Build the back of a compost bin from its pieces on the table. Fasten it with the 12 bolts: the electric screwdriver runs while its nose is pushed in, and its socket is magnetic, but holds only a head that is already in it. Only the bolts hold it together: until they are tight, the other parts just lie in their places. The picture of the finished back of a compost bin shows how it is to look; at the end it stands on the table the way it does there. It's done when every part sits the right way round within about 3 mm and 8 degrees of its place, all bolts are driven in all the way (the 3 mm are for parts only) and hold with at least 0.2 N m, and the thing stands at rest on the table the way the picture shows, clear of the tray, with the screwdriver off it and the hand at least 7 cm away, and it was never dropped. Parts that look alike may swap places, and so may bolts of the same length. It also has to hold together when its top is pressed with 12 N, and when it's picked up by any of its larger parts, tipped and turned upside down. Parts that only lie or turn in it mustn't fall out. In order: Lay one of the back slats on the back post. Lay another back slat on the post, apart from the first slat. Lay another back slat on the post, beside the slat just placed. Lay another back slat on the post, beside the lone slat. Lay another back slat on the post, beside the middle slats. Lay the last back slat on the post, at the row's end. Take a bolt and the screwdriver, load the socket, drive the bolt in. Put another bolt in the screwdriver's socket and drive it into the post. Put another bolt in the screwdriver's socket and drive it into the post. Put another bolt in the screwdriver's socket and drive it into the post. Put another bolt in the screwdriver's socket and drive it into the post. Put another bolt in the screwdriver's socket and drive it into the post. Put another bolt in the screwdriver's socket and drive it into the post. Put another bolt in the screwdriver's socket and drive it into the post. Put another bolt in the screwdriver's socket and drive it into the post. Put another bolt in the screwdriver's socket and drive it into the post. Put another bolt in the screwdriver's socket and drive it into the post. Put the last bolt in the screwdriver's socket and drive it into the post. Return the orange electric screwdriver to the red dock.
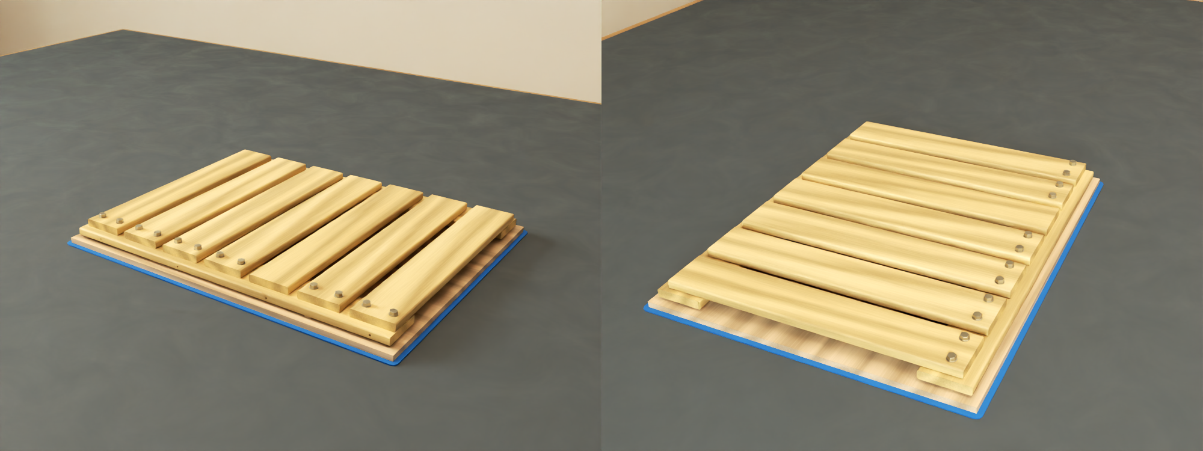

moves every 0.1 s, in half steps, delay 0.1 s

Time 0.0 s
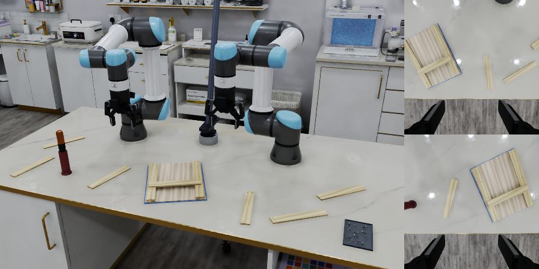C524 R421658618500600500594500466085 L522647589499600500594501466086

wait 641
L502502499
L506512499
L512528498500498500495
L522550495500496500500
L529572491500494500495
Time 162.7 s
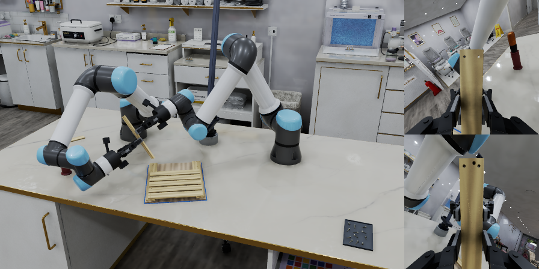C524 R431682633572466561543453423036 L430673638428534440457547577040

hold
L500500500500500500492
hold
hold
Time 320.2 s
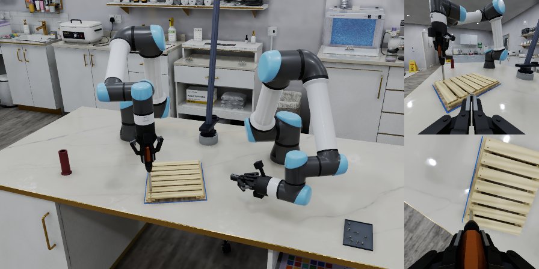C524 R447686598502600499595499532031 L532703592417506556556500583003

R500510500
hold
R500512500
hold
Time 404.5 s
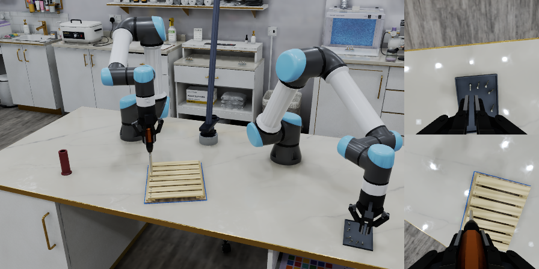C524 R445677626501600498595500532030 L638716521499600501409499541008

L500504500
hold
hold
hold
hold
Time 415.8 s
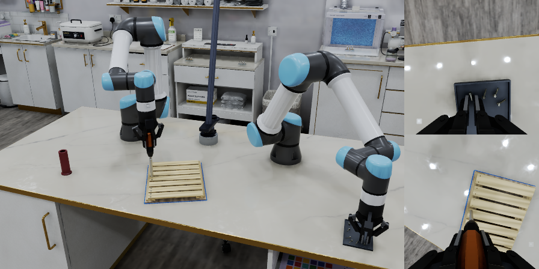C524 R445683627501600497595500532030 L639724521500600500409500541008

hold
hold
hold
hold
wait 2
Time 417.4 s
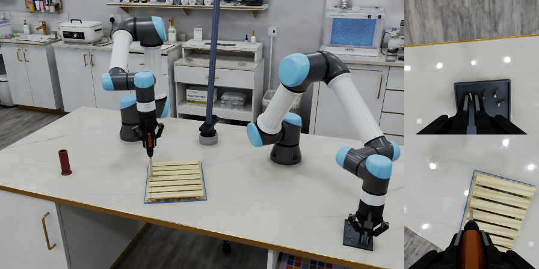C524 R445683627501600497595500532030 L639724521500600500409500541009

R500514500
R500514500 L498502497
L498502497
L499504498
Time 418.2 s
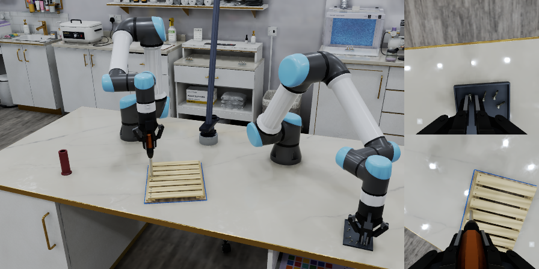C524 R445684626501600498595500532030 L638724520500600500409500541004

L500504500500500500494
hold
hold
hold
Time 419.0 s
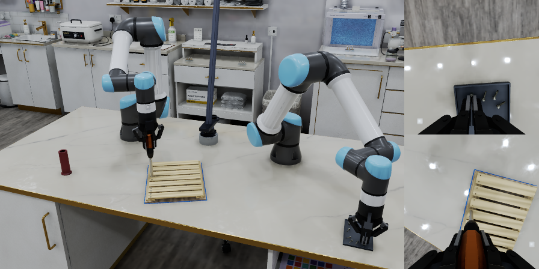C524 R445685626501600498595499532030 L638724520500600500409500541003

R500508500 L500492500
L499478503
L494464506502502503500
R499510503 L483454511504510507500
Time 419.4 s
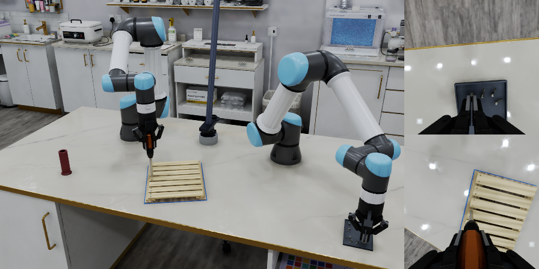C524 R445685626501600498595499532030 L638720520499600500409499542003

L468454520508522514500
L443466534513536523500
L426480548517548531500
L417490557517554539500
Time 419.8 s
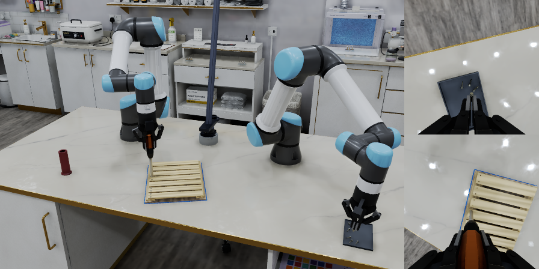C524 R445685626501600498595499532030 L626712527485598510424482563003

L412496560517554543500
L409496559515552547500
L411494558513550548500
L410492561509548550500
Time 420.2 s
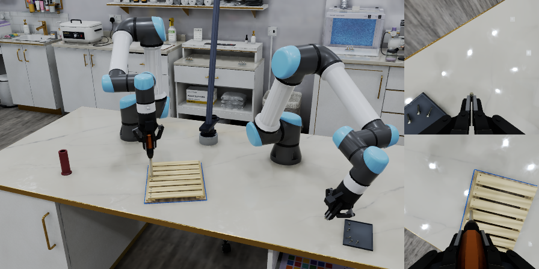C524 R444685626501600498595499532030 L607711540463588530464457583003

L410492564508544551500
R499510503 L409494562506540552500
L410494561504534553500
L410492564503530555500
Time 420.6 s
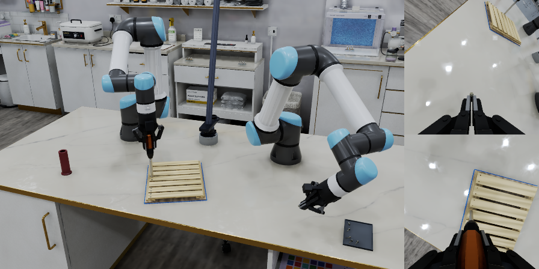C524 R444685627501600498595499532030 L588709554445570546508449586003

L411488566502528556500
R500508500 L411488566499524556500
L411490563496518555500
L409490562496514555500
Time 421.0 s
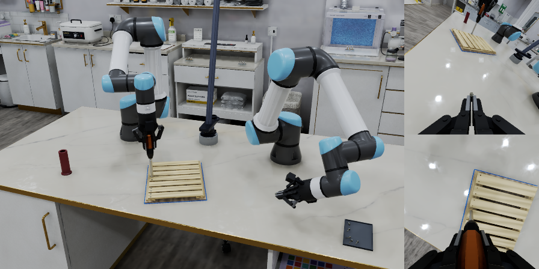C524 R445685626501600498595499532030 L568707568431545556542462582003

L410490561495510553500
R499510503 L413490557493506550500
L412492556495502549500
L416492556495498544500
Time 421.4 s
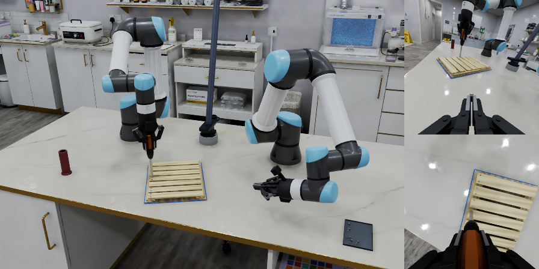C524 R444685627501600498595499532030 L549704580422521559557484581003

L421494555495496537500
L435496548496496525500
L446498539496496518500
L467500523
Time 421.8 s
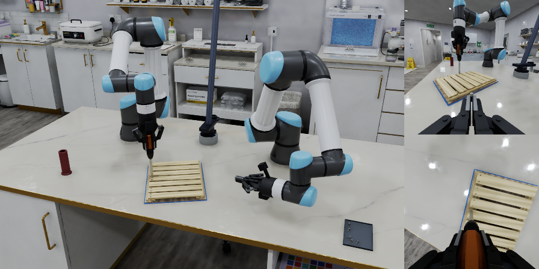C524 R444685626501600498595499532030 L534703591418506557557499582003

L482502512
R501510502 L492502507
hold
hold
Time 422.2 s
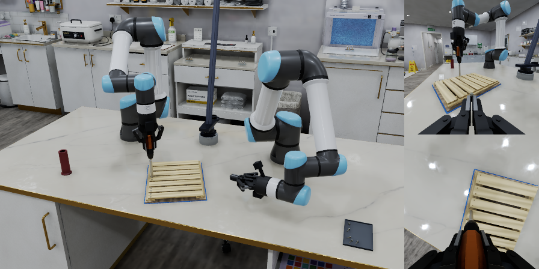C524 R445685626501600498595500532030 L531704593417505556556500583003

hold
hold
R501510502
R501512502
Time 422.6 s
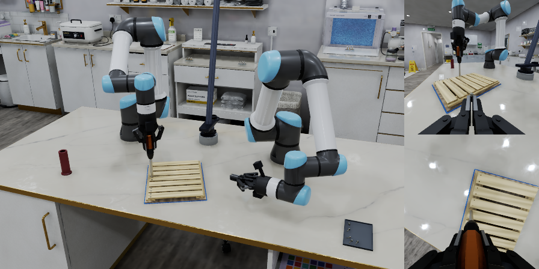C524 R445686626501600498595500532030 L532704593417506556556500583003

hold
hold
hold
R499514503
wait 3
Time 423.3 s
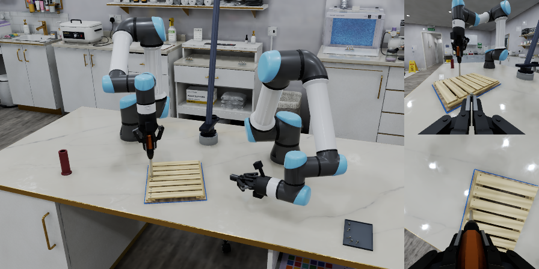C524 R445686626501600498595500532030 L532704593417505556556500583003

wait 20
R501510502
R498506501
R500496500
R501484502
R511472499
R526458493
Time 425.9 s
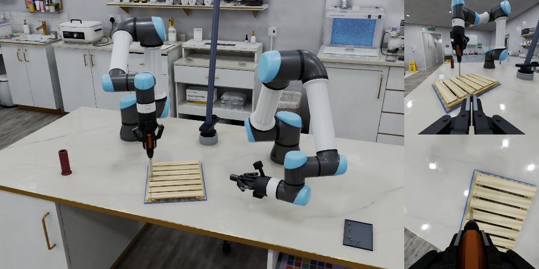C524 R445683627501600498595500532030 L532704593417505556556500583003

R545458482
R562464475
R577466469
R588466465
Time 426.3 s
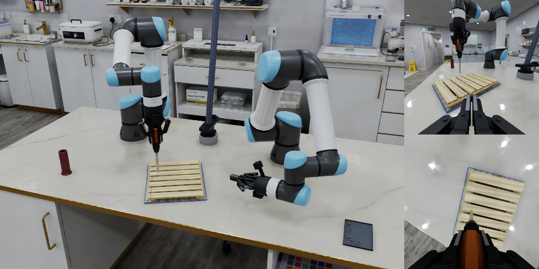C524 R456675622501600498595500532030 L532704593417506556556500583003

R590468464
R588468465
R588470465
R588472465
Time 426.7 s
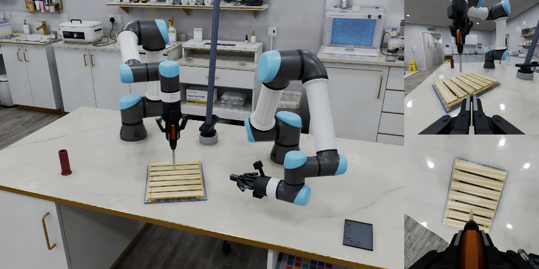C524 R475668615501600498595500532030 L532704593417506556556500583003

R588472465
R585472464
R588474465
R591474466
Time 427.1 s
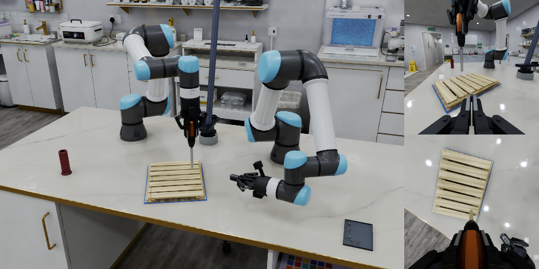C524 R495662607501600498595500532030 L532704593417506556556500583003

R592472465
R590474464
R586482466
R580490467
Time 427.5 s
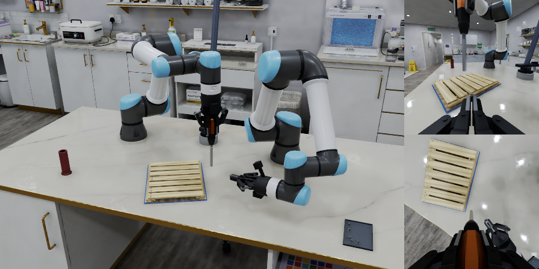C524 R515656600501600498595500532030 L532704593417506556556500583003

R569498471
R549506477
R533510486
R517508493
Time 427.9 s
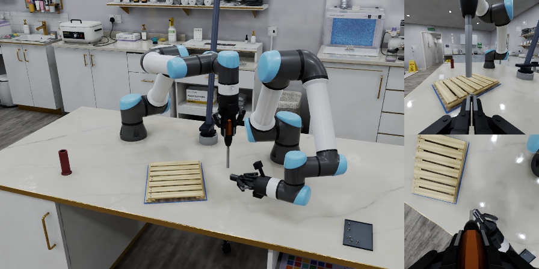C524 R528657594501600498595500532030 L532704593417506556556500583003

R508504498
hold
R500498500
hold
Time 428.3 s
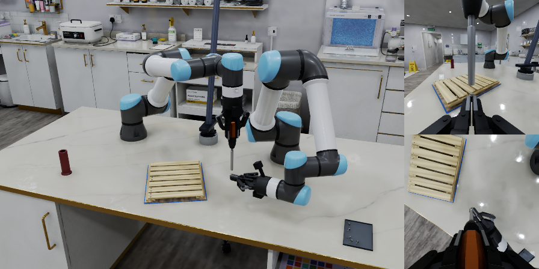C524 R530658594501600498595499532030 L532704592417505556556500583003

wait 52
R500500500
R498504501
R498510501
R499514503
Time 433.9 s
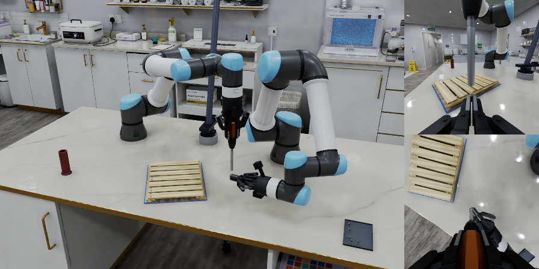C524 R530659594501600498595499532030 L532704593417505556556500583003

R499516503
R500514500 L500498500
R500512500
R500512500
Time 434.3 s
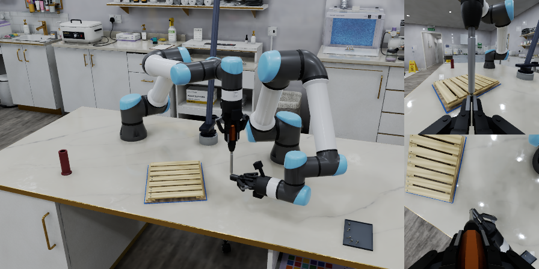C524 R530662594501600498595499532030 L532703592417506556556500583003

R500512500
R500514500
R500514500
hold
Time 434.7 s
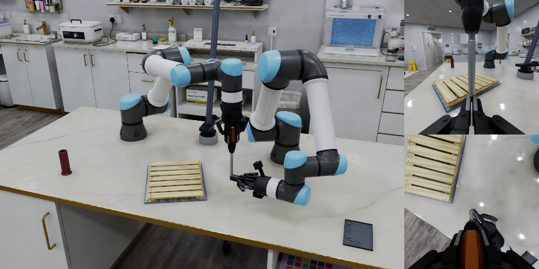C524 R530663594502600498595499532030 L532704592417506556556500583003

hold
R499504498
R499502498
R498500501
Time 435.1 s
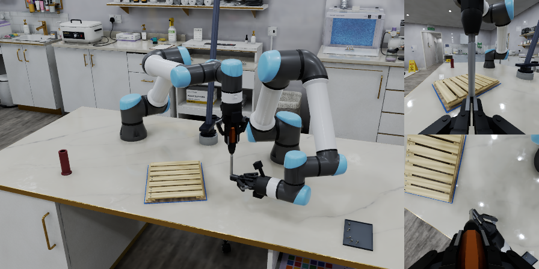C524 R529663594502600498595499532030 L532704592417506556556500583003

R498500501
hold
hold
hold
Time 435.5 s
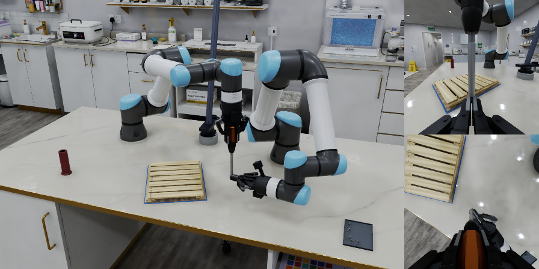C524 R529663594502600498595499532030 L531704593417506556556500583002

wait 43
L500500500501500502514
L500500500501500502503
R500500500 L503498498
R502490499 L508498493
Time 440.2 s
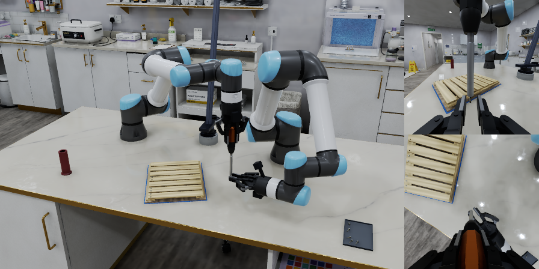C524 R529664594501600498595499532030 L532704592417505556556500583011

R498484501 L517500489499500498500
R495478503 L533502482502502495500
R488478507 L552502474504502486500
R469484515 L566502470505502476500
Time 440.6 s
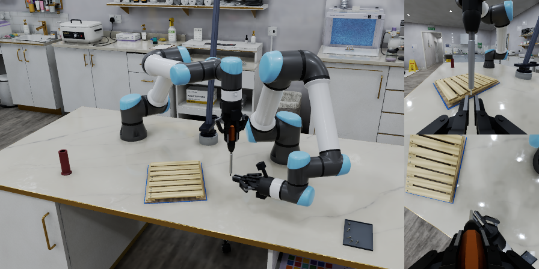C524 R529660594501600498595499532030 L537704589418507557557497582008

R449490524 L574502468505502468500
R430500530 L580504467507500459500
R419506536 L585506467508498452500
R415510536 L585508467509494449500
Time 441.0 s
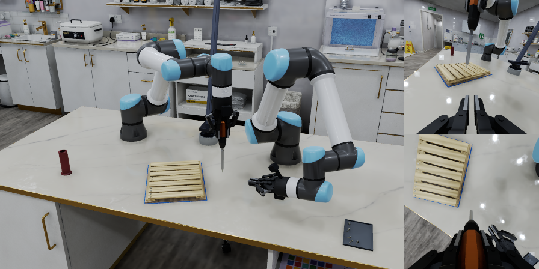C524 R516660600502600498595499532030 L554704582422525557553479582008

R411512538 L587508463507490446500
R409514539 L587508463507486446500
R410514541 L590506464506480444500
R413512541 L588508465504476445500
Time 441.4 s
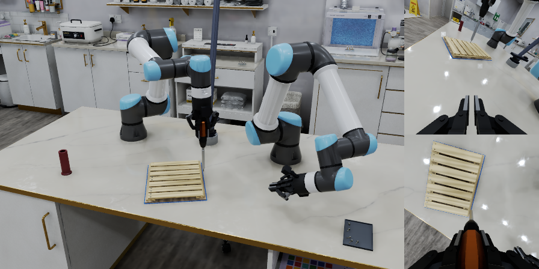C524 R496663608502600498595499532030 L573706574431550553532456584008

R412510540 L587508463503472443500
R413510541 L586508461501468444500
R414512543 L586508461499464445500
R414514543 L589508462499458445500
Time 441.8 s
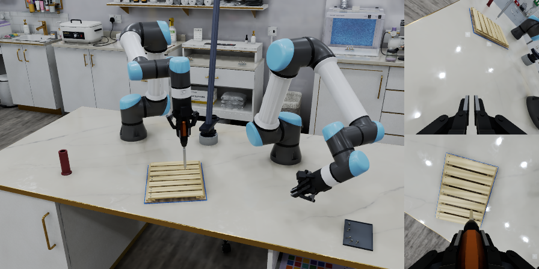C524 R477666617502600498595499532030 L593708566446574541493448585008

R413516541 L589508462496454447500
R410516541 L588508460493450447500
R410516541 L586510461491446448500
R419520536 L589508462489442451500
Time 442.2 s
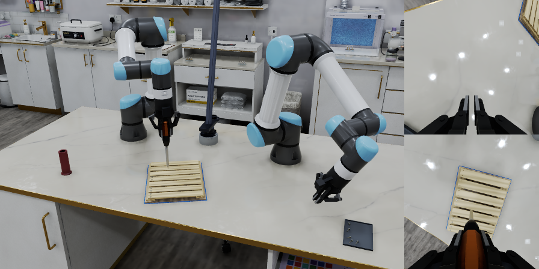C524 R458670626502600498595499532030 L612710558467591523445461574008

R437522526 L584510465485442456500
R456524515 L577512466484444459500
R474520507 L567516472485452465500
R489516504 L547522478488466475500
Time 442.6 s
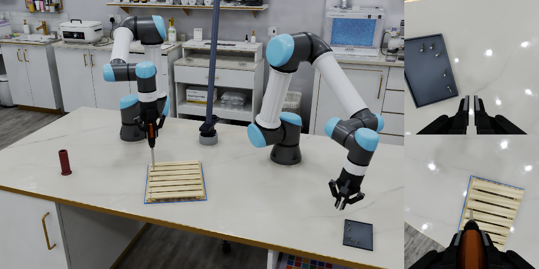C524 R445676631502600498595499532030 L630712551490599506412488545008

R497512502 L529524486491478484500
L512522493
L503516496498498497500
hold
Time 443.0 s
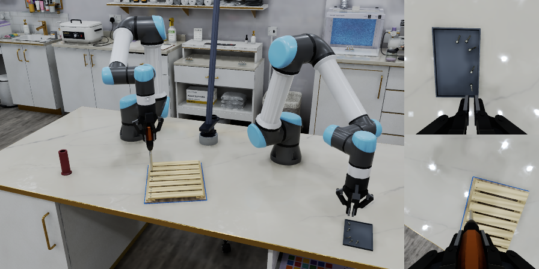C524 R444678631501600498595500532030 L636716548499600500406499533008

hold
L498500501
hold
hold
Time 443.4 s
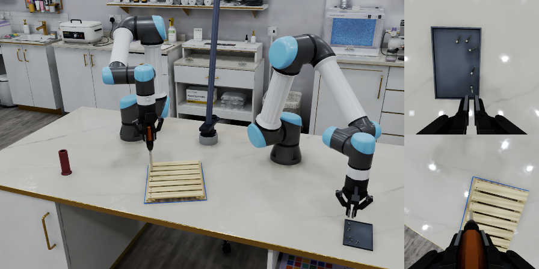C524 R444678631501600498595500532030 L635717548499600500406499533008

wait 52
R500500500 L500506500
R501502502 L500516500
R499506503 L500522500
R497508504 L501524502
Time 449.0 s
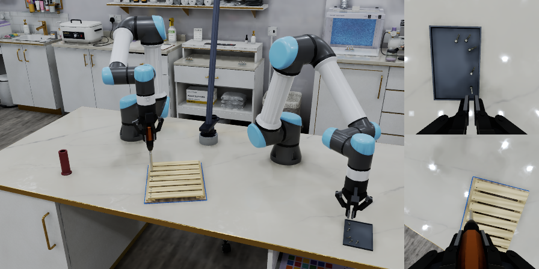C524 R444678632501600498595500532030 L635719548499600500406499533008

R497508504 L499520503
R499508503 L498514501
R501508502 L499508498
R501506502 L503504498
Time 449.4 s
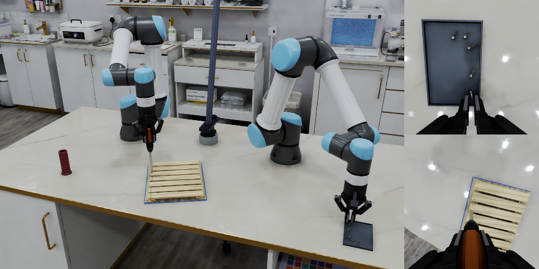C524 R444681632501600498595500532030 L635723548499600500406499533008

R500506500 L503504498
R500508500 L503504498
R500510500 L503504498
R500510500
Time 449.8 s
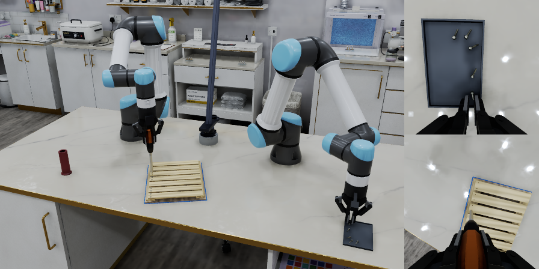C524 R444681632501600498595499532030 L636723548499600500406499533009

L502504499
hold
L500502500
hold
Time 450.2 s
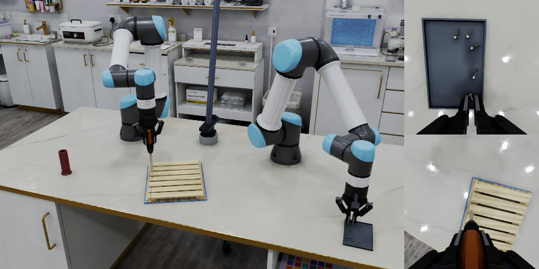C524 R444682632501600499595499532030 L636724548499600500406499533008

hold
hold
hold
hold
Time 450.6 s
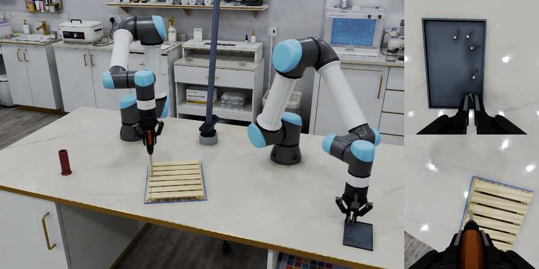C524 R444683632501600498595499532030 L636724548500600500406500533008

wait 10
R500500500
R500502500
R500506500
R500510500 L499502498
R500514500 L498502497
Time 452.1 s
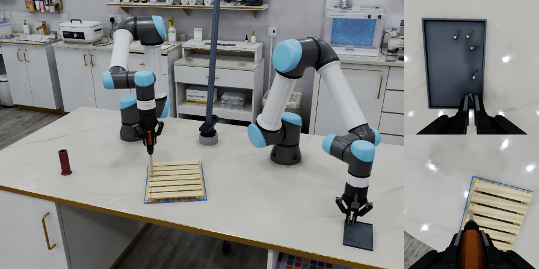C524 R444683632501600498595499532030 L636724548500600500406500533008

R500512500
hold
hold
L499504498
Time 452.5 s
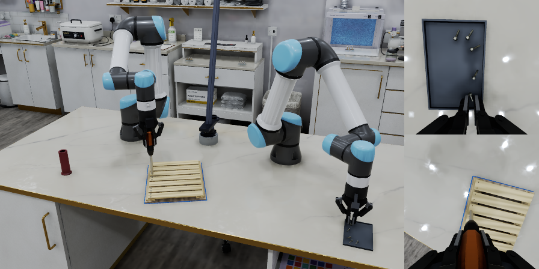C524 R444684632501600498595499532030 L636724548500600500406500533008

L499504498500500500492
hold
R500510500
hold
